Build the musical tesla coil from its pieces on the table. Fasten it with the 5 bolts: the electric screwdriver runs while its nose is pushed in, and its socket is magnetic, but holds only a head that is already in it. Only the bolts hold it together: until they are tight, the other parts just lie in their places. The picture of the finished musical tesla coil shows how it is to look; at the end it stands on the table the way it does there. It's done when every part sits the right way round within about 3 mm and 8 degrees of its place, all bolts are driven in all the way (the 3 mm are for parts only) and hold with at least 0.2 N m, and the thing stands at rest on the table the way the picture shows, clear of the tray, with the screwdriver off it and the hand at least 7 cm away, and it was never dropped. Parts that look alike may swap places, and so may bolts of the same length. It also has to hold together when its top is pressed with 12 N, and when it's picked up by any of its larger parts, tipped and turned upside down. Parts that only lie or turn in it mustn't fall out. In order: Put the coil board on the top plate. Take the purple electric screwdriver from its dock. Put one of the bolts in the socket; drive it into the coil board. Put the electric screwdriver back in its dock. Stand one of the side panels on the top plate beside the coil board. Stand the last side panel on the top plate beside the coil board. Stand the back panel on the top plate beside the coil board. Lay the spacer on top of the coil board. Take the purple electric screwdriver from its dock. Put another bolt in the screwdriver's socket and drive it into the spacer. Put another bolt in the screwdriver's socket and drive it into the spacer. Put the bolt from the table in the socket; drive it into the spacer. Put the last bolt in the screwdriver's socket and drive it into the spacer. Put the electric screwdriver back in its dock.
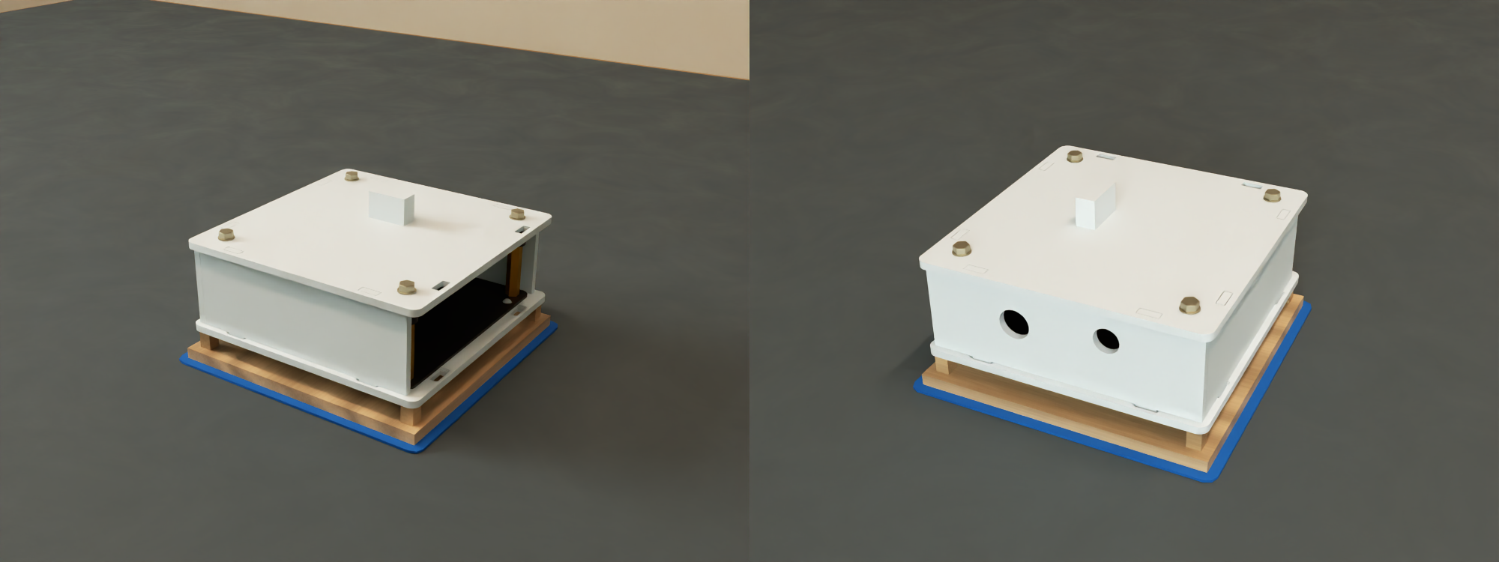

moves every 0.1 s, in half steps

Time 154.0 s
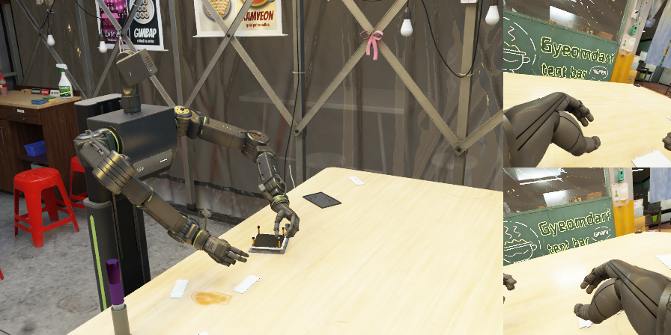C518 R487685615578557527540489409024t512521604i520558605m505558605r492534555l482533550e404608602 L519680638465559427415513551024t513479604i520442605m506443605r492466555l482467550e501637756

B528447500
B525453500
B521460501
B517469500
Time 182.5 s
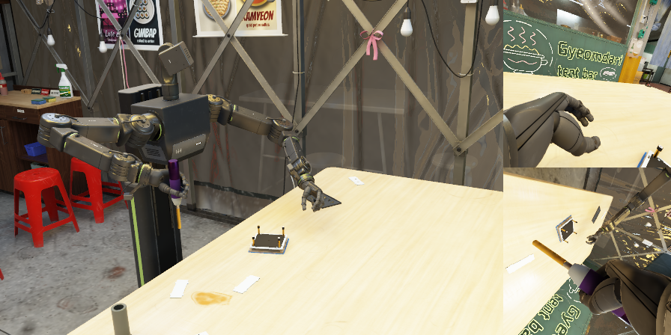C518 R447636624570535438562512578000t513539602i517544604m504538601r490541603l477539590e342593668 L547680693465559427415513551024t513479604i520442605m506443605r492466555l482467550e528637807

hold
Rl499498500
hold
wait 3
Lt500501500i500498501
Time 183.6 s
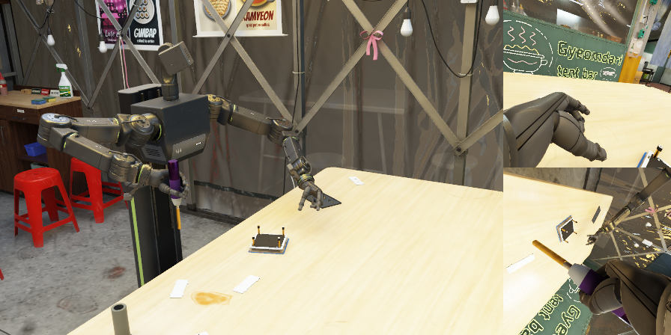C518 R447637624570535438562512578000t513539602i517544604m504538601r490541603l477539590e342593669 L547680692465559428415513551046t512499606i516419607m504461580r492466555l482467550e528637807

Lm501505476
Lm501501492
Li498497499m501500496
Li499498499
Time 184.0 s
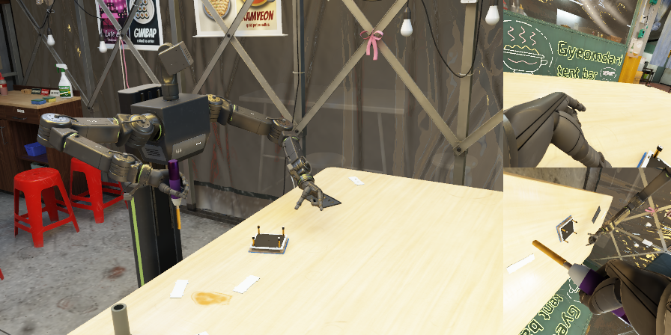C518 R447637624570535438562512578000t513539602i517544604m504538601r490541603l477539590e342593669 L547680692465559428415513551060t512510603i513412604m505463564r492466555l482467550e528637807

hold
hold
Rt504527485
hold
Ri498477486
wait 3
R504500507i498478487 L500498508501498499500t500492501i499509500
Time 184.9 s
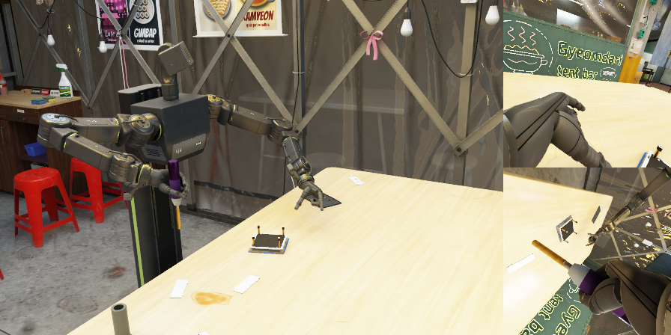C518 R447637624570535438562512578000t513538602i518543603m504538601r490541603l477539590e342593669 L547680692465559428415513551060t512510603i513411604m505463563r492466555l482467550e528637807

R517506512501498499500 L502500520504496499500t501488497i500516492
R535514522504494499500 L504502537510492499500t500485491i500516488
R558528536507492496500 L508504561518488499500t500487487i501511488
R579538549510490493500 L514506583526484498500t500490489i501510493
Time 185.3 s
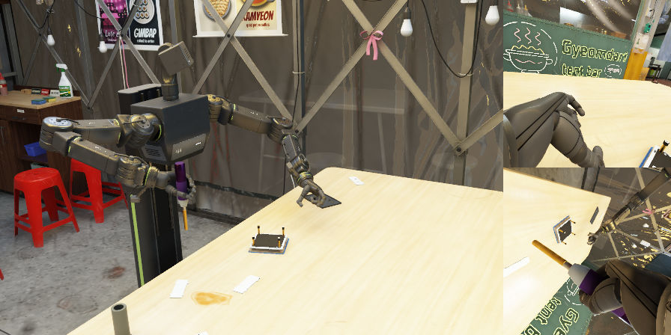C518 R451639626572535441560510579000t513538602i518543603m504538601r490541603l477539590e344596666 L548680697468563429413511549035t513494597i513430593m505463563r492466555l482467550e528637811

R591542560512488492500t505527484 L516506600531480498500t501489494i501511498
R597542568513488491500 L519508611535478497500t501489498i501511500
R596544577515488489500 L519508617537476496500t501489499i501511500e501454568
R598544584517490486500 L519508619537476496500t501491500i501505500
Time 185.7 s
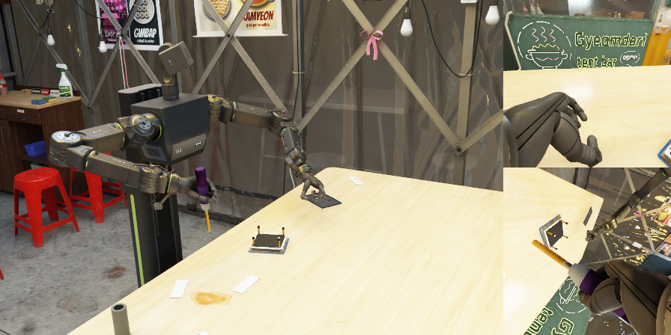C518 R467646635577535448556502583000t513539602i518544603m504538601r490541603l477539590e353606657 L551682713478575438408505539016t514482591i514443592m505463563r492466555l482467550e529631822

R595542589519492485500 L516510619538478497500i501504500
R593540594523492484500 L516510619538478497500t500495500i500502500
R592536595525494482500 L516510619538476497500t499505499i500503499
R590532599529498481500 L516510619538476497500t499503499i500505499m500500497r500500498l500500498
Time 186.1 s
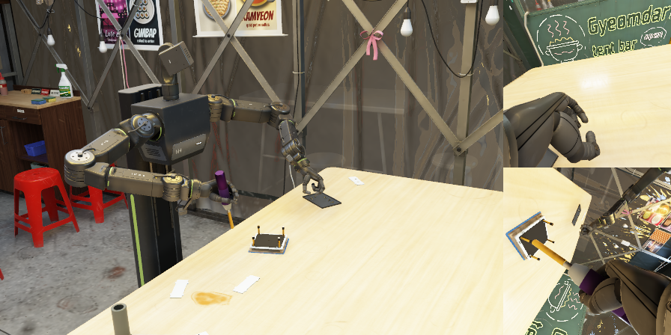C518 R485654651583533456551485585000t513539602i518544603m504538601r490541603l477539590e364620652 L555684735488588454403500526009t514477590i515447591m505463562r492466555l482467550e527626832

R586528601532502481500i498477486 L517508618538476497500t500502499
R579522602536506480500 L517508618538476497500r500500497e486474543
R573516601539508480500 L516510619538476497500m500500497l501500498
R565512596542512480500 L514512621538476497500t500498500r500500498
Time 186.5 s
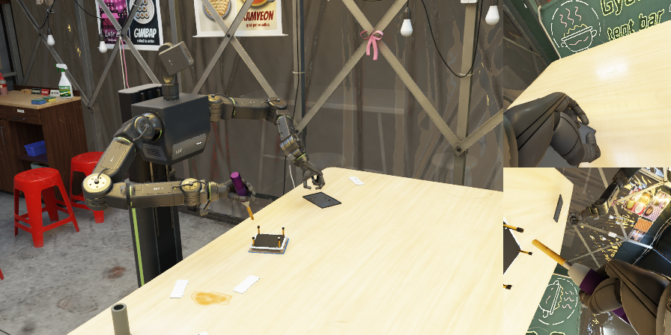C518 R498658666586532460550464579000t513539602i518543603m504538601r490541603l477539590e374641654 L558686754494596471401498513008t514478590i515451591m505463558r492466552l483467547e525622840

R557506587542516480500 L516510619540476496500m500500497r500500498l500500498
R547502577543518482500 L516510617538476497500t500499501i499496501m500501503r500500502l500500501
R539498565542520486500 L516510608537478496500t500498500
R531498551539520489500 L512508592531480498500t500498501l500501502
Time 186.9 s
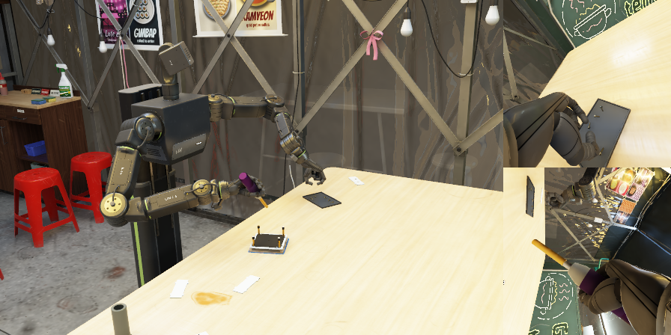C518 R506658678585534459553443563000t513539602i518543603m504538601r490541603l477539590e383663667 L561688772499600490400499500007t514475590i515448592m505464560r492467553l483467548e522620846

R521498535530516491500 L509506571526484498500m500499503r500500502l500500502
R512500522520512495500 L505502550517490498500
L502500528510494499500r500500502l500499502
hold
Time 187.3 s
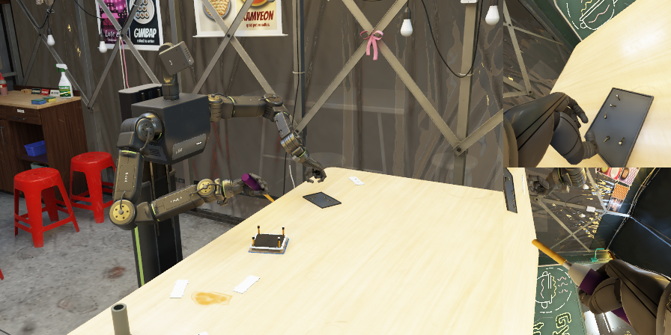C518 R509659681583536458555435553000t513539602i518543603m504538601r490541603l477539590e387672677 L563689780500600499400500494006t514474591i515447592m505463562r492467555l482467550e520619849

hold
hold
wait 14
L497502500
L497510500
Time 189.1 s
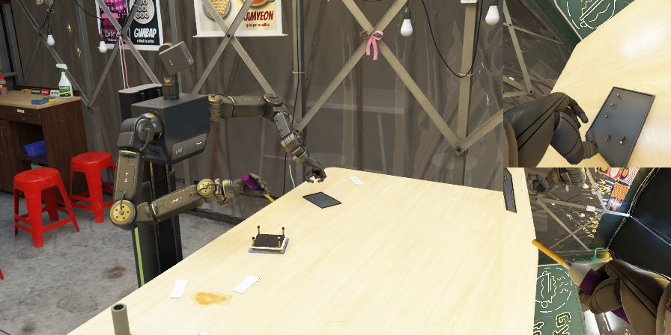C518 R509659681583536457555435553000t513539602i518543603m504538601r490541603l477539590e387673678 L562689780500600500400500494006t514474591i515447592m505463562r492466556l482467550e520619849

L496524501
L493538504e506508489
Re501504504 L493550504
L494556505
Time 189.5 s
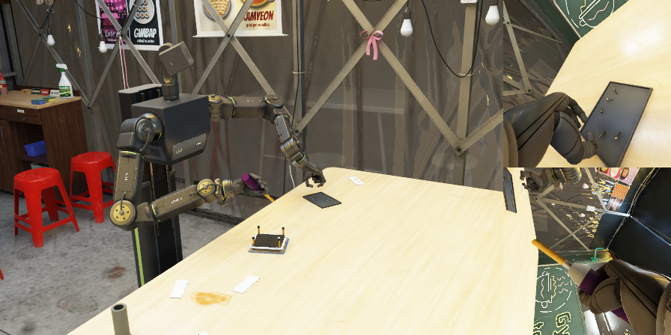C518 R509659681583536457555435553000t513539602i518543603m504538601r490541603l477539590e387673678 L562695781500600500400500493006t514474591i515447592m505463562r492466556l482467550e521621847

L496554504
L497548503
L499536501
L500524500
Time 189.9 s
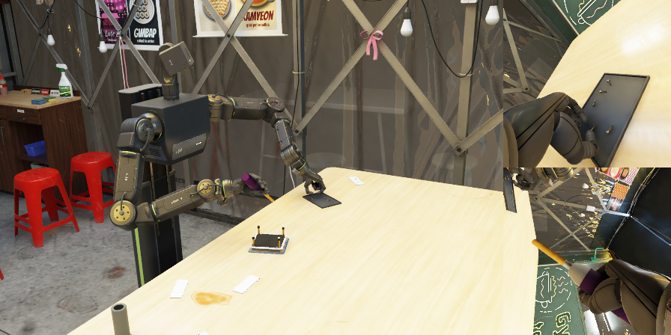C518 R509659681583536457555435553000t513539602i518543603m504538601r490541603l477539590e387673678 L562703781500600500400500494006t514474591i515447592m505463562r492466556l482467550e522623845

Rl500499500
L497506500
hold
hold
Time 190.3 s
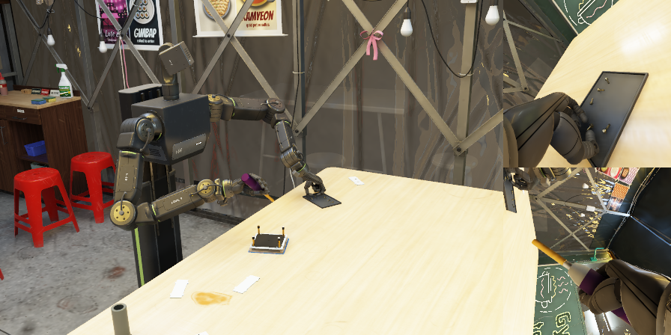C518 R509659681583536457555435552000t513539602i518543603m504538601r490541603l477540590e387673678 L562704781500600500400500494006t514474591i515447592m505463562r492466556l482467550e522624845

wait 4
L497500500501498499500
L497504500
L497506500
L497506500
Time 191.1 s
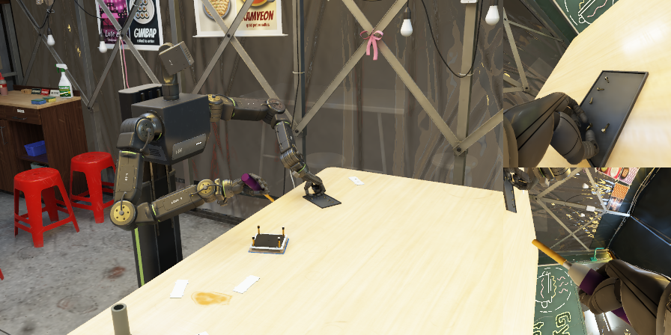C518 R509659681583536457555435552000t513539602i518543603m504538601r490541603l477540590e387673678 L562705781500600500400500493006t514474591i515447592m505463562r492466556l482467550e522624844

L497506500
L497498500
hold
Lt501500500
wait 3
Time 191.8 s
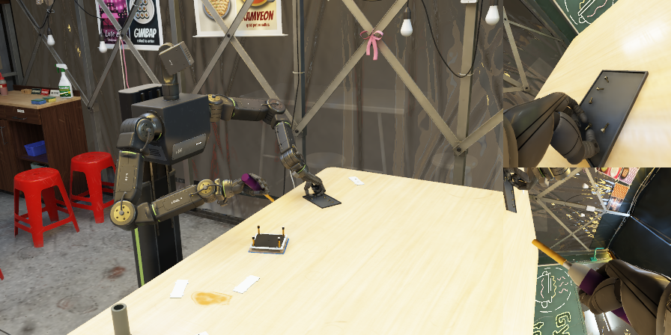C518 R509659681583536457555435552000t513539602i518543603m504538601r490541603l477539590e387673678 L562705781501600500400501493006t515474591i515447592m505463562r492466556l482467550e522625844

hold
Rl501499499
L497500500t499499500i500502500
L497502500
Rl500499500 Lt500496498i501504498m500500498r500500498l500500498
L499502501i501504498m500500497
L499502501r500500497
Lt500498500i500502500m500500497l500500498
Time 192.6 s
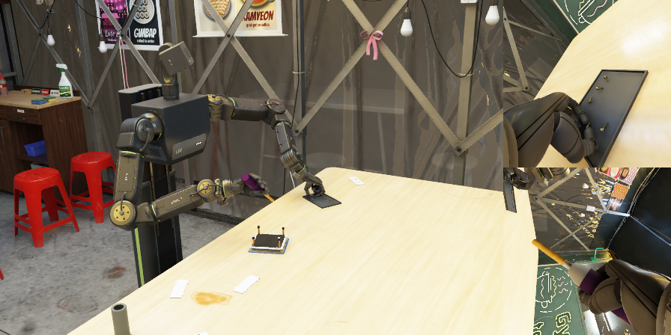C518 R509659681583536457555435552000t513539602i518543603m504538601r490541603l477539590e387673678 L562705781501600500400501493001t515470589i516451590m506463560r492466554l482467549e522625844

L497500500t500498500m500500497r500500498
L497502500r500500498l500500498
Li500501500m500500497r500500498l500500498
Li500500501r500500498
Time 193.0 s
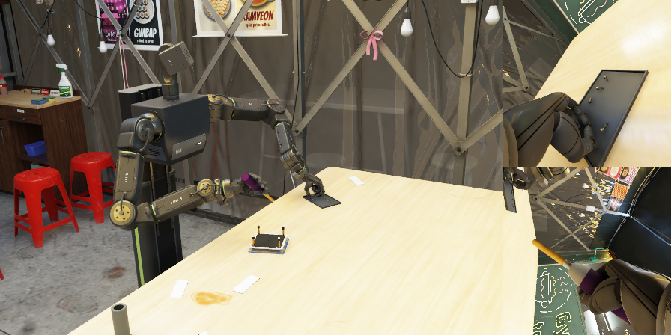C518 R509659681583536457555435552000t513539602i518543603m504538601r490541603l477539590e387673678 L562706781501600500400501493000t515468589i516452590m506463557r492467551l482467546e522625844

Lt500501501m500500499r499499499l500499499
L497500500i500499501m500500501
Lm500500502r500499501l500500501
Lt500502501i500498501m500500503r500500502
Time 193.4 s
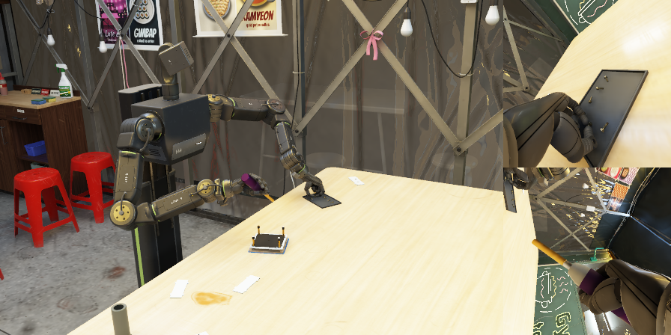C518 R509659681583536457555435552000t513539602i518543603m504538601r490541603l477539590e387673678 L562705781501600500400501493000t515469589i516452590m506463557r492466551l482466546e522625844

Lm500500503l500501502
Lr500500502
Lm500500502l500500502
Lt500500501i499500501
Lt500498499i500502500
Lt500497499i500503500m500500498r500500498l500500498
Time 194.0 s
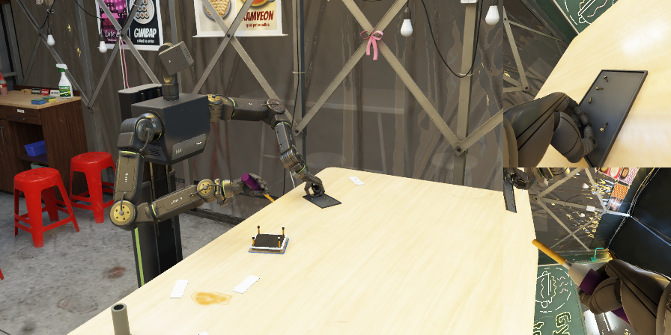C518 R509659681583536457555435552000t513539602i518543603m504538601r490541603l477539590e387673678 L562705781501600500400501493000t515468589i516453590m506463560r492466553l482467548e522625844

Lm500500497
Lr500500498
Lt500502502i499497502m500499503r500500502l500500501
Lt500503503i499497503r500500502
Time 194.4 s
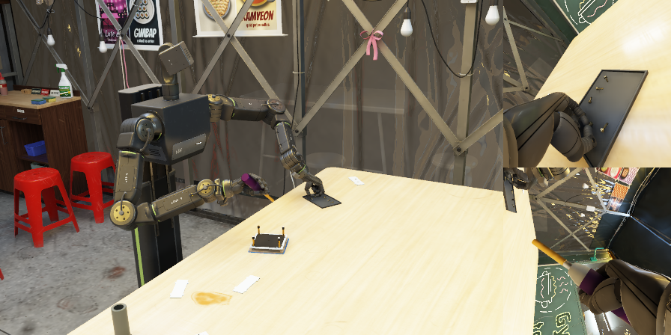C518 R509659681583536457555435552000t513539602i518543603m504538601r490541603l477539590e387673678 L562705781501600500400501493000t515467589i516454590m506463559r492466552l482467547e522625844

L499498501t500503502i499496503
Lr500500503l501500503
Lm499500501
Lt500502501i499497502
Lm500501501
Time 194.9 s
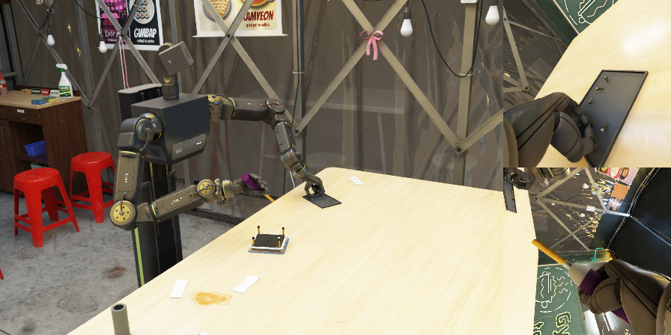C518 R509659681583536457555435552000t513539602i518543603m504538601r490541603l477539590e387673678 L562705781501600500400501493000t515469590i515452591m505463562r492466556l483467550e522625844

Lt500496500i500503501
Li501504500
Lt500495500i501505500
L497502500t500500499i500501500
Lt500498499i500502499m500500499r500500499l500500499
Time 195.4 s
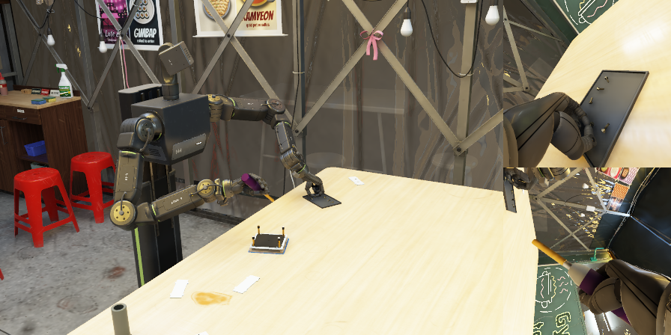C518 R509659681583536457555435553000t513539602i518543603m504538601r490541603l477539590e387673678 L562705781501600500400501493000t515466591i516455592m506464562r492466556l483467550e522625844

Lt500497498i500503498m500500497r500500497l500500498
hold
Lt501496498m500500497l500500498
Lm500500497r500500498l500500498
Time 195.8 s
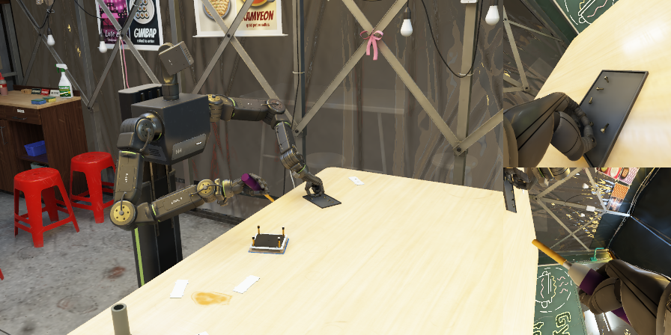C518 R509659681583536457555435552000t513539602i518543603m504538601r490541603l477539590e387673678 L562705781501600500400501493000t515467590i516455591m506463559r492466553l482467548e522625844

Lr500500498
Lm500500497r500500498l500500498
Lr500500498e491518505
L497498500m500500498r500500498l500500498
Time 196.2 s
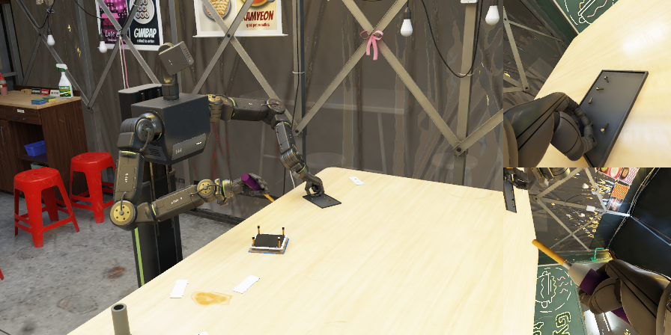C518 R509659681583536457555435552000t513539602i518543603m504538601r490541603l477539590e387673678 L562705781501600500400501493000t515467590i516455591m506463556r492466551l482467546e522625844

L497492500m500499498
L499482501r500499498l500499499
L499472501l500499499
L499470501
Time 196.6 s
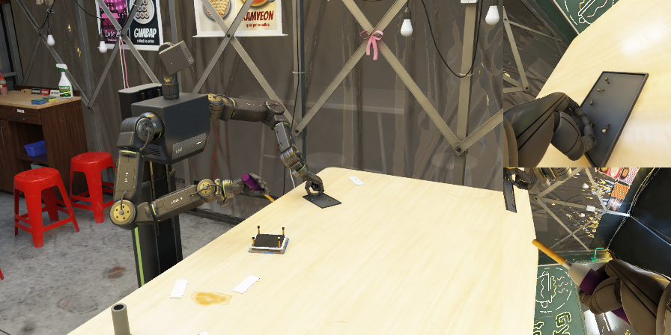C518 R509659681583536457555435552000t513539602i518543603m504538601r490541603l477539590e387673679 L562703781500600500400500493000t515466590i516455591m506462554r492465549l482466544e521626845

L499474501
L497484500
hold
hold
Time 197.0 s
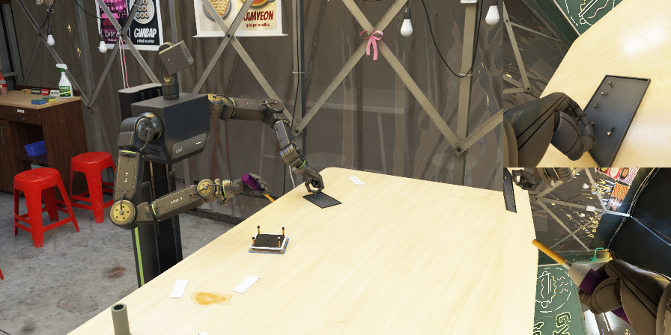C518 R509659681583536457555435552000t513539602i518543603m504538601r490541603l477539590e387673679 L562700781501600500400501493000t515466590i516455591m506462554r492465548l482466544e521625846

hold
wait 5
Li501504498
hold
L497498500
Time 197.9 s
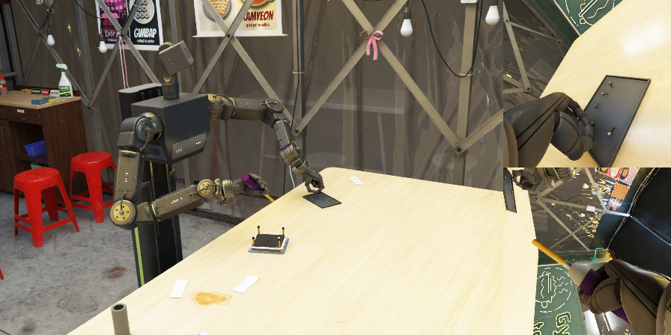C518 R509659681583536457555435552000t513539602i518543603m504538601r490541603l477539590e387673679 L562700781500600500400501493000t515466590i516455591m506462554r492465548l482466544e521625846

L493496493497502500500t500497498
L486494483491506503500
L476490462483512505500
L464486444474518508500i500503498
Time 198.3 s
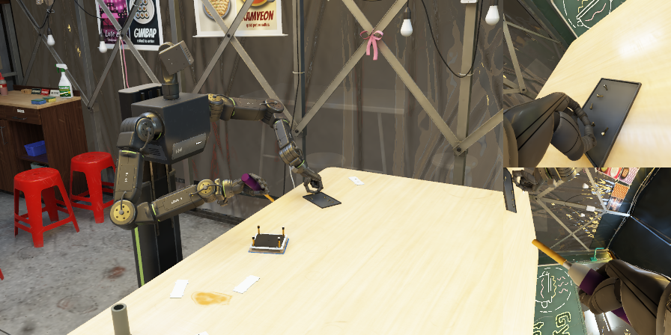C518 R509659681583536457555435552000t513539602i518543603m504538601r490541603l477539590e387673679 L560700777499600495400499496000t515466590i516455591m506462554r492465548l482466544e520625847

L454482425467522509500
L448482415462524509500
L444486410460526510500
L444488410460528510500e505506490
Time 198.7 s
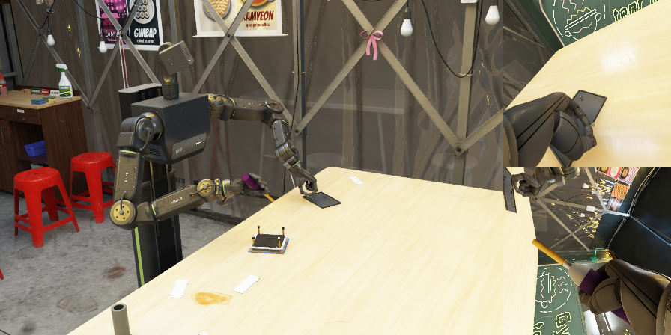C518 R509659681583536457555435552000t513539602i518543603m504538601r490541603l477539590e387673679 L552697763492597477401494510000t515466590i516455591m506462554r492465548l482466544e520626846

L446488410460528510500
L446486410459528511500
L448484412459526511500t500497499
L446486410459526511500
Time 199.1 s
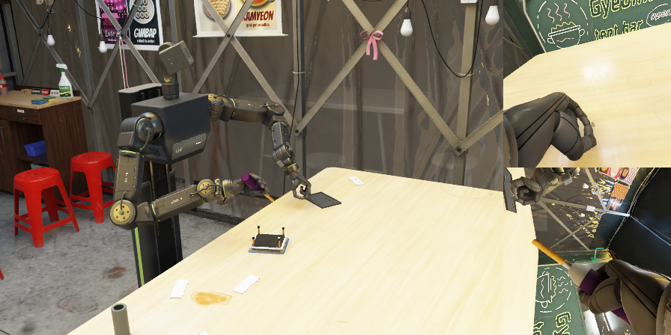C518 R509659681583536457555435552000t513539602i518543603m504538601r490541603l477539590e387673679 L543695749481589459404492526000t515466590i516455591m506462554r492465548l482466544e521627844

L446486410459528511500
L448486409459528511500e510528469
L445486406457528510500
L442488406457528510500
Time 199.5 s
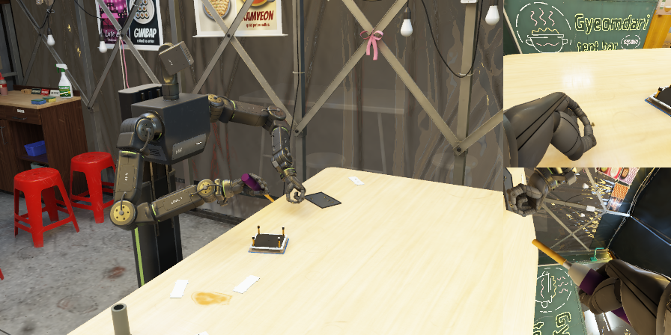C518 R509659681583536457555435553000t513539602i518543603m504538601r490541603l477539590e387673679 L534693734469577444410494542000t515466590i516455591m506462554r492465548l482466544e522632840

L442490409460526510500
L446490416463524510500
L456492432469520507500
L468494451476514506500
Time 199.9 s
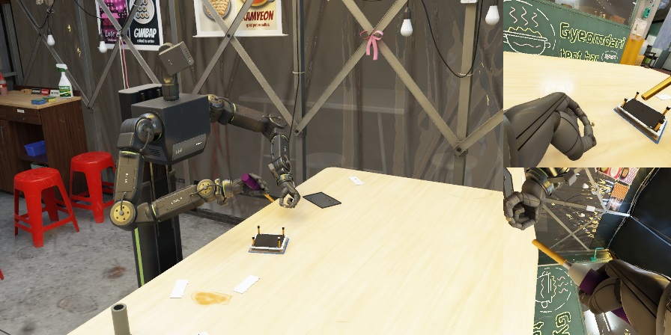C518 R509659681583536457555435552000t513539602i518543603m504538601r490541603l477539590e387674678 L526691721457563435416499554000t515466590i516455591m506462554r492465548l482466544e522639833

L480496470
L489496485493504501500
hold
L497498500
hold
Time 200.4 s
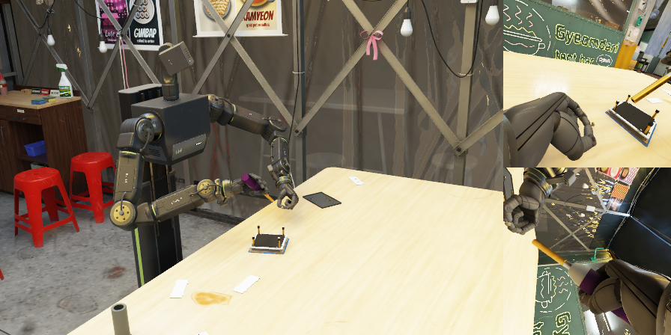C518 R509659681583536457555435552000t513539602i518543603m504538601r490541603l477539590e387674678 L524691718455560434417500556000t515466590i516455591m506462554r492465548l482466544e522642831

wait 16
Li501504498
hold
hold
hold
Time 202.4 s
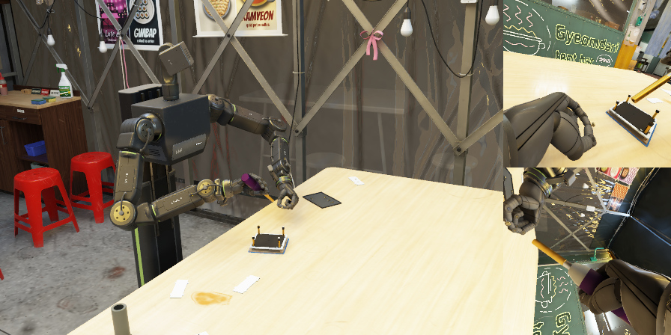C518 R509659681583536457555435552000t513539602i518543603m504538601r490541603l477539590e387674678 L524691718455560434417500556000t515466590i516456591m506462554r492465548l482466544e522642831

hold
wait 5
R500500503
R501502507
R507510513501500501500
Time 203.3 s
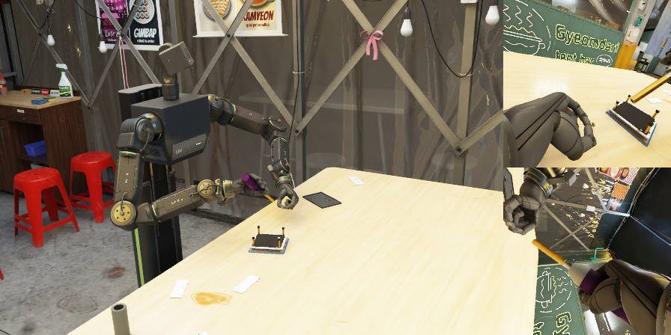C518 R509659682583536458555435552000t513539602i518543603m504538601r490541603l477539590e388674679 L524691718455560434417500556000t515466590i516456591m506462554r492465548l482466544e522642831

R513518520501502501500
R517526527501502504500
R520530533501504504500
R523534536 L500498503
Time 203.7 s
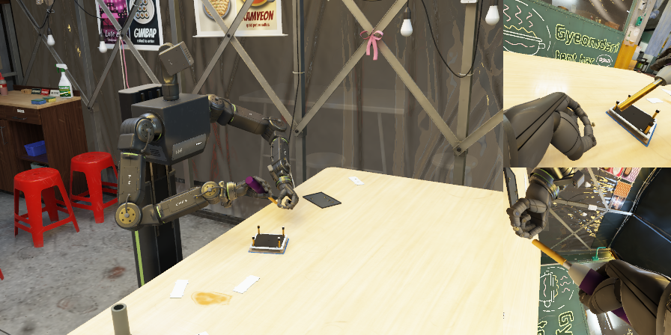C518 R512664686582537457557435551000t513539602i518543603m504538601r490541603l477539590e390677683 L524691718455560434417500556000t515466590i516456591m506462554r492465548l482466544e522642831

R523532536503502503500
R520530533503502503500i498476485
R516522526
R509514519
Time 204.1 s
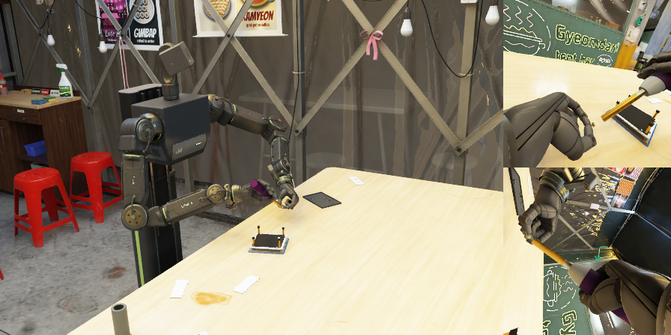C518 R516669690581539456558435550000t513539602i518543603m504538601r490541603l477539590e394680690 L525691718455560434417500556000t515466590i516456591m506462554r492465548l482466544e522642831

hold
hold
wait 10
L497496500
Rl500499500
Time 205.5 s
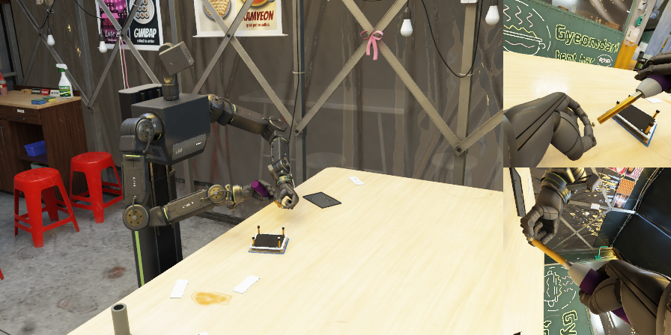C518 R516669691581539456558435550000t513539602i518543603m504538601r490541603l477539590e395681691 L525691718455560434417500556000t515466590i516456591m506462554r492465548l482466544e522642831

L497494500
L496494498
hold
hold
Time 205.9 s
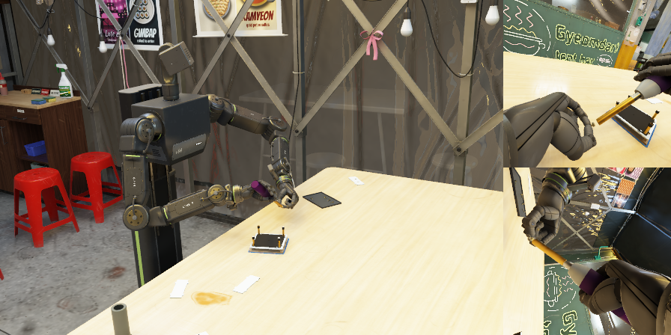C518 R516669691581539456558435550000t513539602i518543603m504538601r490541603l477539590e395681691 L525690718455560434417500556000t515466590i516456591m506462554r492465548l482466544e522642831

hold
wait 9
Lt500498499
L497496500
L497496497
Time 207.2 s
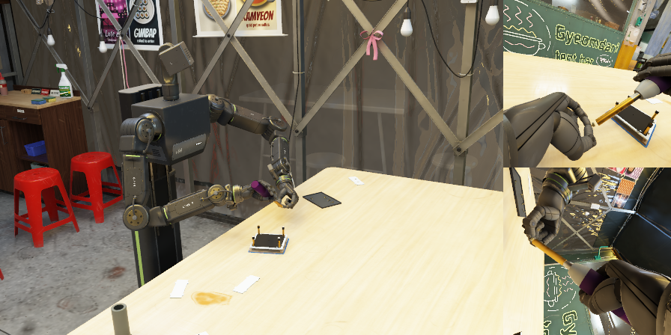C518 R516669691581539456558435550000t513539602i518543603m504538601r490541603l477539590e395681691 L524690718455560434417500556000t515466590i516456591m506462554r492465548l482466544e522642831

L497494497t500497499
L494496497
L494496497
L494496497
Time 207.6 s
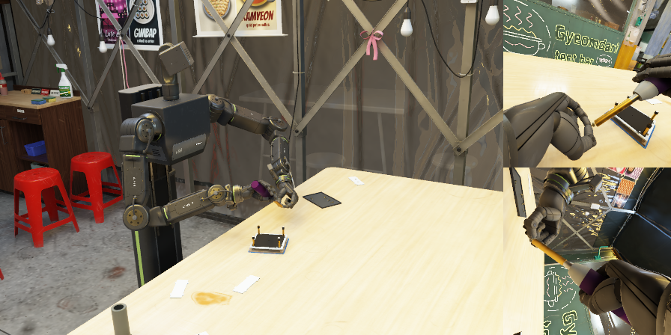C518 R516669691581539456558435550000t513539602i518543603m504538601r490541603l477539590e395681691 L524690717455560434417500556000t515466590i516456591m506462554r492465548l482466544e522642831

hold
hold
Li501504497
hold
